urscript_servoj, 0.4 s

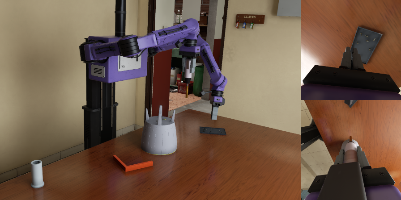R joints 100 8 101 75 49 132 110, 499 36 377, 1 0 -100, 100 2 1, 35. L joints 114 19 21 79 -17 -45 63, 579 217 98, 4 -16 -99, -60 79 -15, 8. Torso joints 785. Base. Camera 1288 -1297 619, -59 77 -26, 79 62 4
servoj([1.7531, 0.1362, 1.7632, 1.3115, 0.8489, 2.2972, 1.9194]) # right
rq_move(159) # right
servoj([1.9926, 0.3341, 0.3700, 1.3871, -0.2975, -0.7937, 1.1004]) # left
rq_move(233) # left
set_torso([0.785])
set_base([0.000, 0.000, 0.0000])

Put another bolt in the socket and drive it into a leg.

servoj([1.7575, 0.1360, 1.7638, 1.3086, 0.8510, 2.3004, 1.9156]) # right
rq_move(186) # right
servoj([1.9965, 0.1199, 0.1115, 1.4081, -0.5300, -0.5114, 1.2448]) # left
rq_move(231) # left
set_torso([0.784])
